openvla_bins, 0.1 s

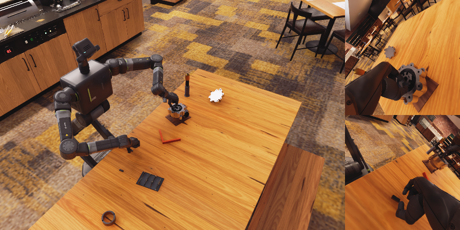R -274 234 1767, 2 74 68, 35 -64 69, 10, tips 17 29 106, 18 65 108, 7 44 74, -10 40 66, -21 39 60. L 10 -63 1920, 4 68 73, -94 27 -20, 0, tips 15 -36 124, 16 -57 126, 7 -44 64, -10 -42 57, -21 -41 52. Base. Camera 1383, -2 -74 -67

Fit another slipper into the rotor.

128 128 128 128 128 128 26 128 128 128 128 128 128 128 128 128 128 128 128 128 128 128 129 129 128 128 127 129 1 128 128 128 128 128 128 128 128 128 128 128 128 128 128 128 128 128 128
